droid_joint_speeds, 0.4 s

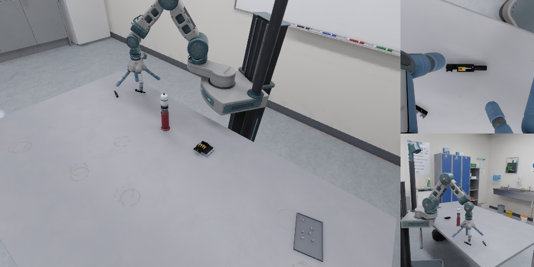R joints 50 -27 28 118 0 35 -116, 487 -261 64, 0 1 -100, -6 100 1, 84, tips 0 -52 157, 124 0 138, 0 52 158, -124 0 138. Torso joints 573. Base. Camera 633 988 785, -32 -67 -67, -93 37 7

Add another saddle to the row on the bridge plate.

[-0.17, 0.25, -0.03, 0.05, 0.00, -0.02, 1.20, 0.47, 0.000, 0.000, 0.000, 0.000, 0.000, 0.000, 0.000, 0.000, 0.000, 0.000, 0.000, 0.000, 0.000, 0.000, 0.000, 0.000]
